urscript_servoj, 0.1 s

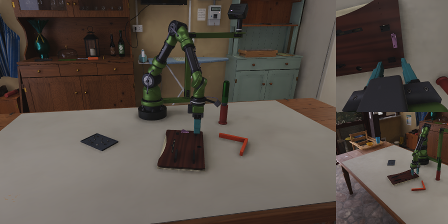R joints -57 27 -31 117 8 48 105, 318 184 49, 1 0 -100, -97 26 -1, 50. Camera 1257 -93 507, -92 14 -36, 15 99 0
servoj([-0.9896, 0.4670, -0.5473, 2.0451, 0.1451, 0.8419, 1.8308])
rq_move(118)

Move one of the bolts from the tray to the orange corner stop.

servoj([-1.0045, 0.4394, -0.5640, 2.0371, 0.1093, 0.8813, 1.8396])
